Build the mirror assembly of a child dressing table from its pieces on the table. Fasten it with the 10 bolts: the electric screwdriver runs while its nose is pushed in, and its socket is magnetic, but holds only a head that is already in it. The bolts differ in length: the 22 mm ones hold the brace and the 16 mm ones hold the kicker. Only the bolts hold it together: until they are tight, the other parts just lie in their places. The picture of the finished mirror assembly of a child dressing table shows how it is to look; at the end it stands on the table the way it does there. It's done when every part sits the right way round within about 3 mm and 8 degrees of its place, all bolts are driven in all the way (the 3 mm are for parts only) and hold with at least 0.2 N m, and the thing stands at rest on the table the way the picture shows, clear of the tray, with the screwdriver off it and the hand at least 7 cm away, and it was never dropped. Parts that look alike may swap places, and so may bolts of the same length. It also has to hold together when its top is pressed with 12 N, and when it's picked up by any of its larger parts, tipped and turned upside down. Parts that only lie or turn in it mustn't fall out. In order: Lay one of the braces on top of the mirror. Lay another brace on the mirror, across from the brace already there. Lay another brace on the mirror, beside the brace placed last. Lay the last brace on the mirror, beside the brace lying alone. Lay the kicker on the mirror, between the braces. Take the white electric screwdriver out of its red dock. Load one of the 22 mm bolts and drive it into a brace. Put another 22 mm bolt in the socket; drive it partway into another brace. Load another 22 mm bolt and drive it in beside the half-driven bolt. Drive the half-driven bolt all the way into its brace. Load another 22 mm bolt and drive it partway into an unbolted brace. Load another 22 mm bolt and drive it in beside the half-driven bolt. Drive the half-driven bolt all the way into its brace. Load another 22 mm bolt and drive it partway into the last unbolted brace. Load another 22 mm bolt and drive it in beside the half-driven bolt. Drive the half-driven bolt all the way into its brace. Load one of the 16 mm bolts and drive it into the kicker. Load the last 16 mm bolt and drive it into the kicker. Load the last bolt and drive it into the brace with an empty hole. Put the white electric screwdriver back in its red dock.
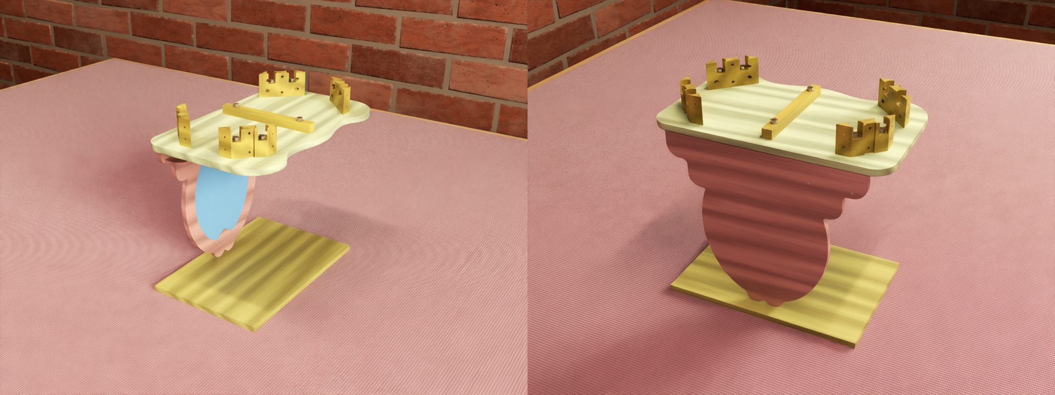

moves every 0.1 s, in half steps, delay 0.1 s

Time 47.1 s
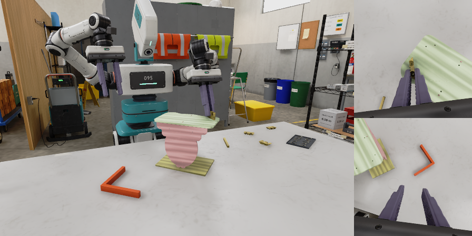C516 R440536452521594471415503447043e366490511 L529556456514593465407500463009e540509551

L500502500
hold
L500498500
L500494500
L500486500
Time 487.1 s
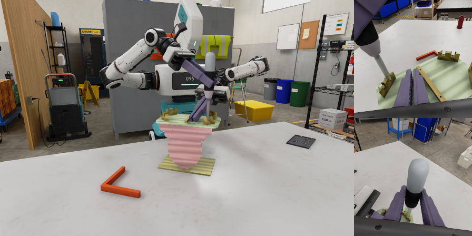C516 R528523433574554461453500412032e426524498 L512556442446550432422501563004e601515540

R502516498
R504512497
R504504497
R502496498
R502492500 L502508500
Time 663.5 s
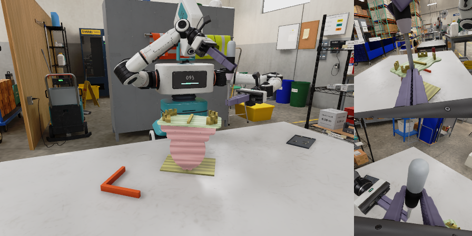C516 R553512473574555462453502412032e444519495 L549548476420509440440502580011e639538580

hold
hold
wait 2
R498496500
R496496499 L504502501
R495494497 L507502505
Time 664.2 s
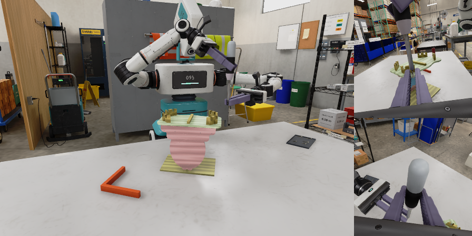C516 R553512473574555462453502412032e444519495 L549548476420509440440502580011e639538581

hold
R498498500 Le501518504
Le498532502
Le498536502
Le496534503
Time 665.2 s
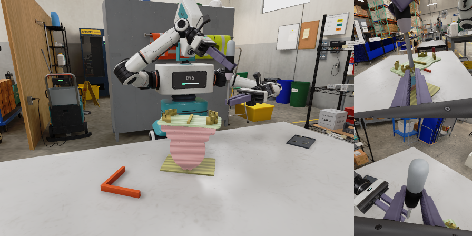C516 R552512472574555462453502412032e443520495 L550548477420509440440502580011e638551582

R476486495 L510498510
R453480491 L508500511503498495500
R435476489 L499502504510494490500
R424476489 L481502498519488482500e505434485
R424480487 L470502492526484476500e498420470
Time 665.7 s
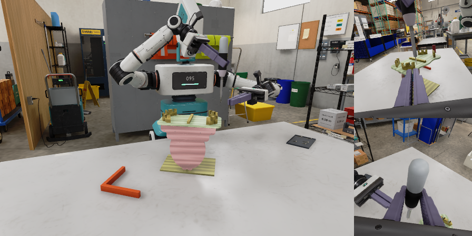C516 R543508470574555462453502412032e437520496 L552548478422515439439501579003e639550584

R426490486 L461502489528482476500
R430498487 L458504486528480476500
R430502487 L456502484528478476500
R418498486 L441498481532472477500e440412416
R405500482 L426496476532464477500
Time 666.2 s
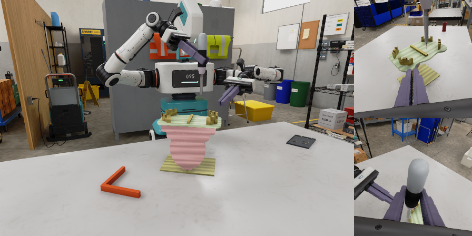C516 R523506466574555462453502412032e421522500 L541548475440546435426498567003e635527570

R400506481 L417490474523460483500
R410508487 L415484472513460491500
R436518494 L415482470499460496500
R462524495 L416480468488462500500e381452444
R483526497 L424486468480466502500
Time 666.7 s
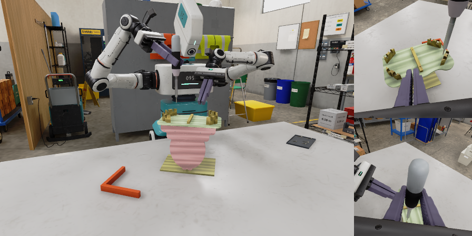C516 R499509463575555462453502412032e406529507 L518545467471564428407499537003e607506546

R496520501 L438498474478472502500
R500510500 L460518484482482504500
R500502500 L480538494490490502500
L493544497e485516489
L498542498e493506497
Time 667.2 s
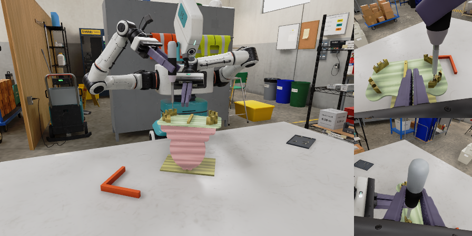C516 R497513462574555462453502412032e403532510 L504548461488551415401501515003e585504537

L500534500
L500524502
L500516502
L500510502
L500508500
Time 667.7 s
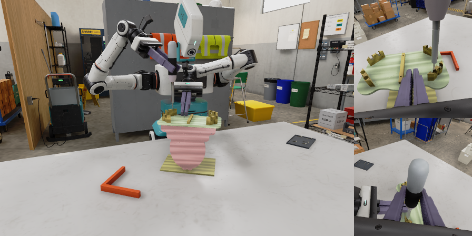C516 R497513462574555462453502412032e403532509 L504556461488551415401501515003e584507536

L500510500
hold
hold
hold
hold
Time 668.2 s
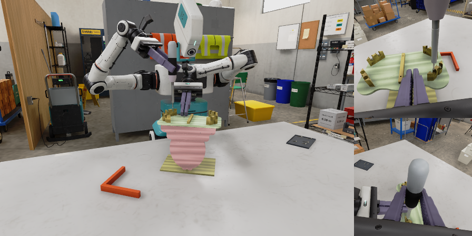C516 R497513462574555462453502412032e403532509 L504556461488550414401501515003e584507536

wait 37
R500500500
R500506500
R500512498
R500514498
R500512500
R500508500
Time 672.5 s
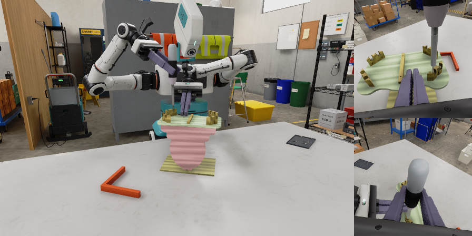C516 R497516462575555462453502412032e402533510 L504556461488550414401501515003e584507536

R500506498
R500504500
R500504500
R500502500
hold
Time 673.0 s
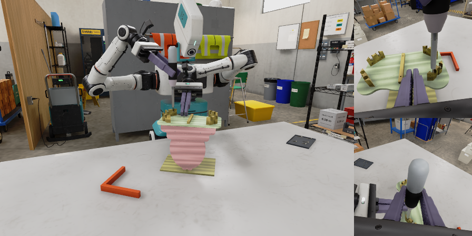C516 R497518462574555462453502412032e401534511 L504556461488550414401501515003e584507536

hold
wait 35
R498504500
R498508500
R498508502
R498506502
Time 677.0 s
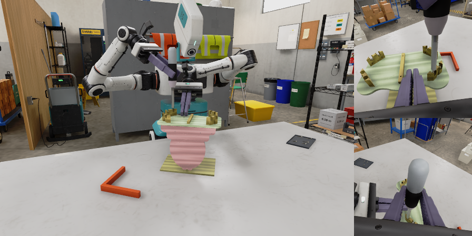C516 R497519462575555462453502412032e400535511 L504556461488550414401501515003e584507536

R498504502
R500502500
R500502500
R500504500
R500504498
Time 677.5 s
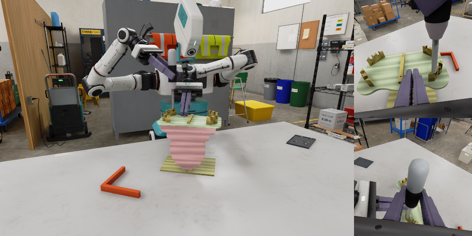C516 R497520463574555462453502412032e400536512 L504556461488550414401501515003e584507536

R500504498
R500502498
hold
R502500500
R502500502
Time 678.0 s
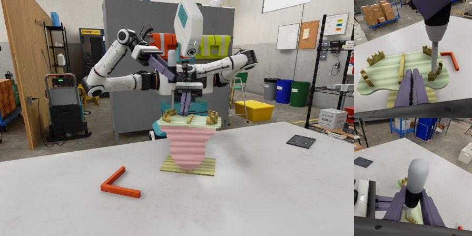C516 R497521463575555462453502412032e399536512 L504556461488550414401501515003e584507536

R500500502
R496500501
R498500498
R499500496
R502500498
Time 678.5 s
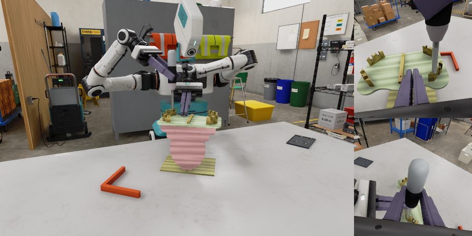C516 R497521463575555462453502412032e399536512 L504556461488550414401501515003e584507536

hold
R502500502
hold
hold
hold
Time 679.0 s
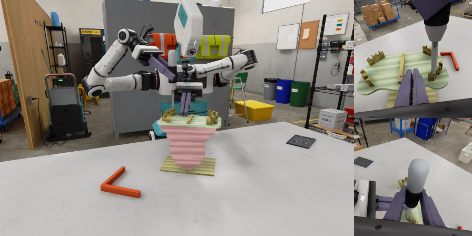C516 R497521463574555462453502412032e399536512 L504556461488550414401501515003e584507536

hold
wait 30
R500502500
R500506500
R500510498
R500514498
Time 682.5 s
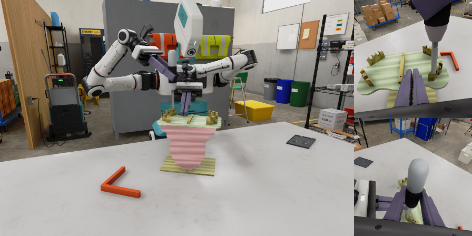C516 R497521463575554462453502412032e399536512 L504556461488550414401501515003e584507536

hold
R502512500
hold
hold
R502512498
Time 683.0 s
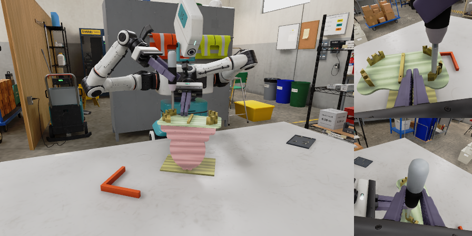C516 R497522463575554461453502412032e399537513 L504556461488550414401501515003e584507536

hold
R502512498
hold
R502512500
R502514500
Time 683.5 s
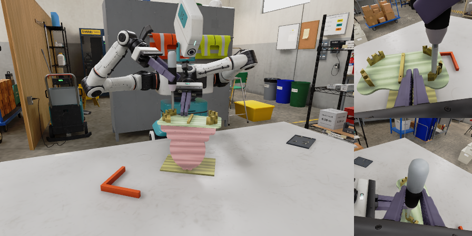C516 R497522463575554461453502412032e398537513 L504556461488550414401501515003e584507536

hold
R502512498
hold
hold
hold
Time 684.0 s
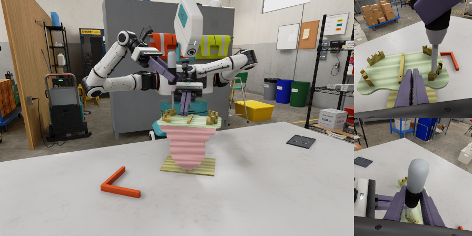C516 R497522463575554461453502412032e398537513 L504556461488550414401501515003e584507536

R502514498
hold
hold
hold
hold
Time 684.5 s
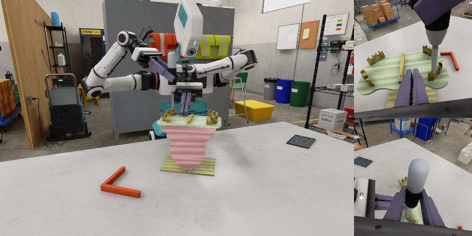C516 R497522463575554461453502412032e398537513 L504556461488550414401501515003e584507536

hold
hold
hold
R502514500
hold
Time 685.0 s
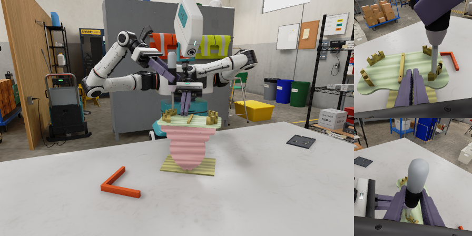C516 R497522463575554461453502412032e398537513 L504556461488550414401501515003e584507536

hold
R502512498
hold
R502514498
hold
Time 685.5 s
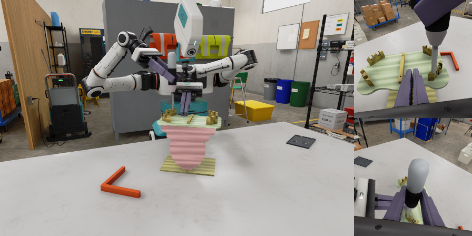C516 R497523463575554461453502412032e398537513 L504556461488550414401501515003e584507536

hold
hold
hold
R502514498
hold
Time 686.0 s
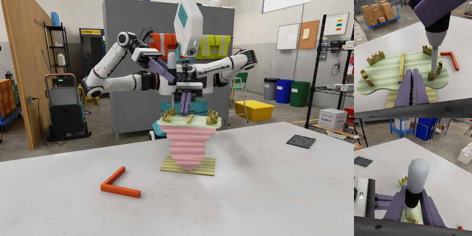C516 R497523463575554461453502412032e398537513 L504556461488550414401501515003e584507536

hold
hold
hold
R502514498
hold
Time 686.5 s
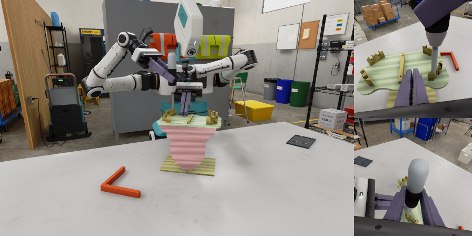C516 R497523463575554461453502412032e398537513 L504556461488550414401501515003e584507536

hold
hold
hold
R502514498
hold
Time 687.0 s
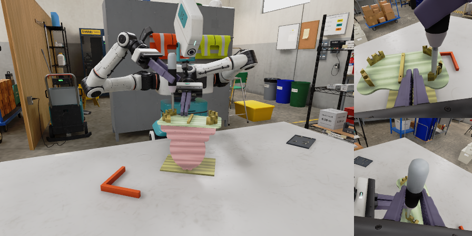C516 R497523463575554461453502412032e398537514 L504556461488550414401501515003e584507536

hold
hold
hold
R502514498
hold
